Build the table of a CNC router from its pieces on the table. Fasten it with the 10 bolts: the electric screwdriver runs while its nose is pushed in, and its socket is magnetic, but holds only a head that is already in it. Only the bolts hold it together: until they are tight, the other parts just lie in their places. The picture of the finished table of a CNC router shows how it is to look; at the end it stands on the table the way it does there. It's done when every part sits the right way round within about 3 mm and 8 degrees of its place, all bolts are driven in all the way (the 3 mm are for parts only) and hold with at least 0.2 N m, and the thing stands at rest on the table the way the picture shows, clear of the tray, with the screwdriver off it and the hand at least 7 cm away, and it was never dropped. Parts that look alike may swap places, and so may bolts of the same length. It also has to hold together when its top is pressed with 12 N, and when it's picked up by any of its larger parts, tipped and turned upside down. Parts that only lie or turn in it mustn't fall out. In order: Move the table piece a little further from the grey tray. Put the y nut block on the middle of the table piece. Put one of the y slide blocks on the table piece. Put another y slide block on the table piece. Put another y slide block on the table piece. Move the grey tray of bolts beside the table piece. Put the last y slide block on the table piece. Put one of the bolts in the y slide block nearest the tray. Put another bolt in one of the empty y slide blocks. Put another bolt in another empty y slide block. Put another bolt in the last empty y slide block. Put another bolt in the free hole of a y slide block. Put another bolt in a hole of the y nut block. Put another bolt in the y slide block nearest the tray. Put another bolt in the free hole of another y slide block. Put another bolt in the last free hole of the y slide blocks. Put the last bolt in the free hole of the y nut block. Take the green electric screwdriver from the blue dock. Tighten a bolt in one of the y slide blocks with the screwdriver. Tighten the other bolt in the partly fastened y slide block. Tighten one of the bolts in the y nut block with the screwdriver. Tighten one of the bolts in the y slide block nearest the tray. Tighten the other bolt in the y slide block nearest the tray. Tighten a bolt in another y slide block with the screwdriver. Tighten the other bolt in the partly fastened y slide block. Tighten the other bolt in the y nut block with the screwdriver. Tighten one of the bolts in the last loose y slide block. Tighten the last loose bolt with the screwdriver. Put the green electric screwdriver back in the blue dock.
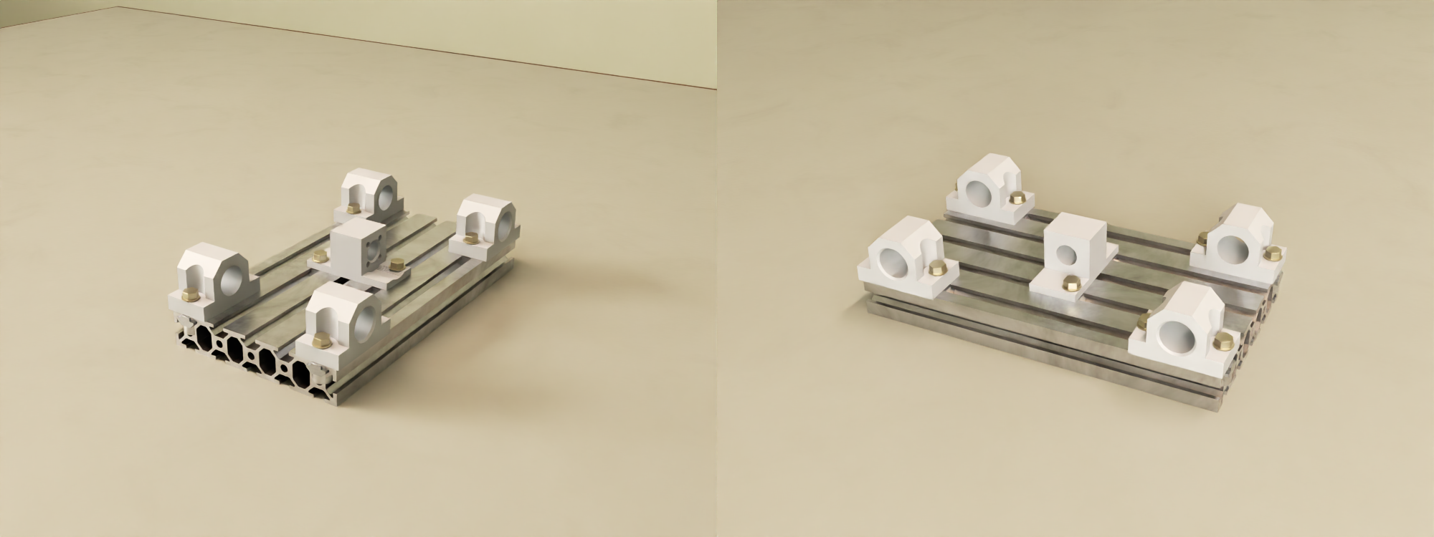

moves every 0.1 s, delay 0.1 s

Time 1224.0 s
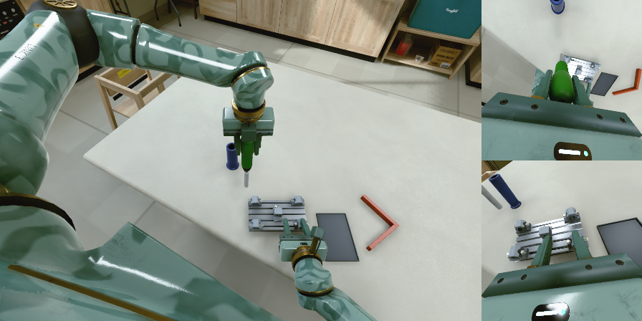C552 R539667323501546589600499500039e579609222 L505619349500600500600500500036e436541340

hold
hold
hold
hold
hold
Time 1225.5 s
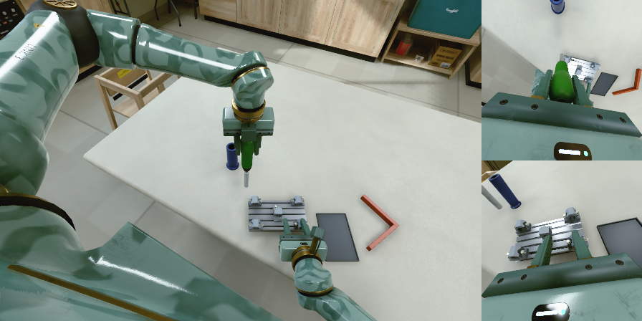C552 R539667323501546589600499500039e579609222 L505619349500600500600500500036e436541340

hold
hold
hold
hold
hold
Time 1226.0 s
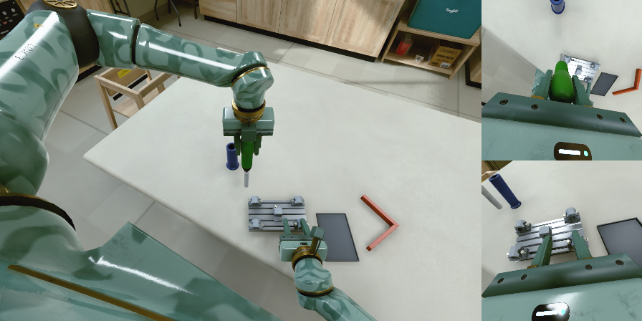C552 R539667323501546589600499500039e579609222 L505619349500600500600500500036e436541340

hold
hold
hold
hold
hold
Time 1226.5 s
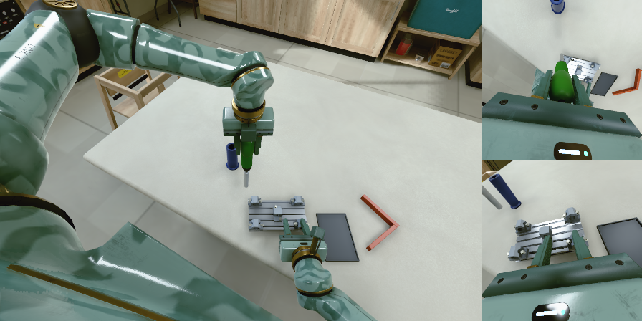C552 R539667323501546589600499500039e579609222 L505619349500600500600500500036e436541340

hold
hold
hold
hold
hold
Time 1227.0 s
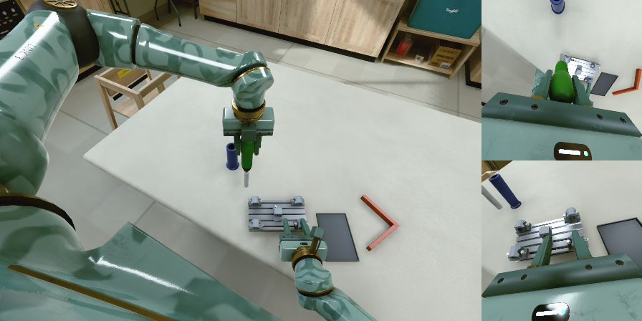C552 R539667323501546589600499500039e579609222 L505619349500600500600500500036e436541340

hold
hold
hold
hold
hold
hold
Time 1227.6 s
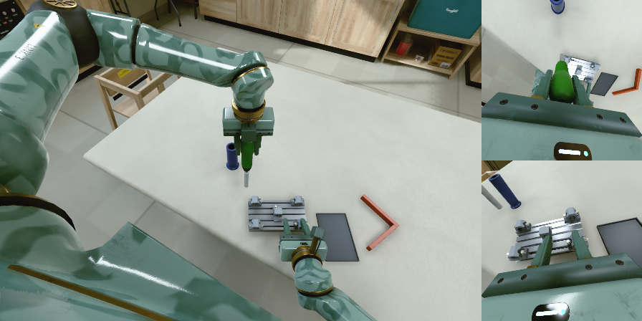C552 R539667323501546589600499500039e579609222 L505619349500600500600500500036e436541340

hold
hold
hold
hold
hold
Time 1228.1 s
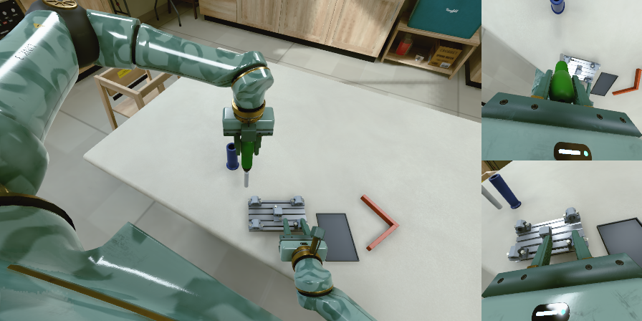C552 R539667323501546589600499500039e579609222 L505619349500600500600500500036e436541340

hold
hold
hold
hold
hold
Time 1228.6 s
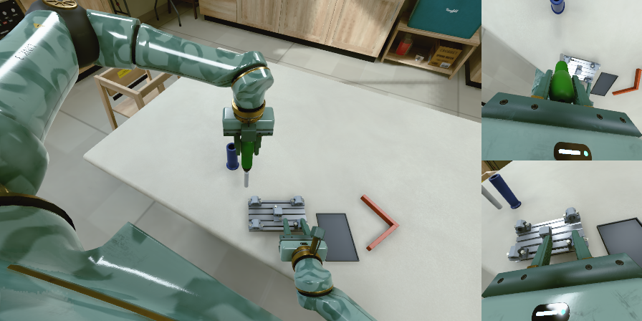C552 R539667323501546589600499500039e579609222 L505619349500600500600500500036e436541340

hold
hold
hold
hold
hold
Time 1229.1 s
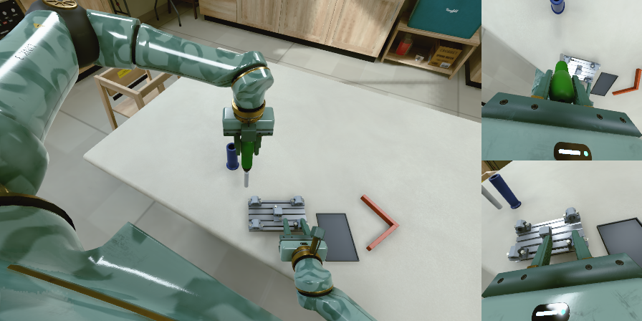C552 R539667323501546589600499500039e579609222 L505619349500600500600500500036e436541340

hold
hold
hold
hold
hold
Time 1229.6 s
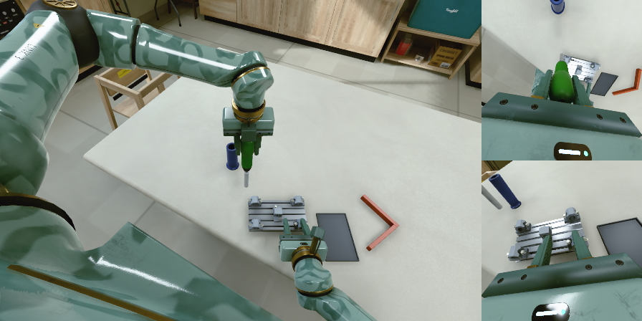C552 R539667323501546589600499500039e579609222 L505619349500600500600500500036e436541340

hold
hold
hold
hold
hold
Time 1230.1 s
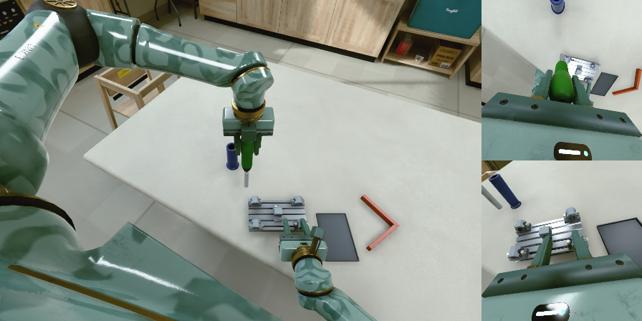C552 R539667323501546589600499500039e579609222 L505619349500600500600500500036e436541340

hold
hold
hold
hold
hold
hold
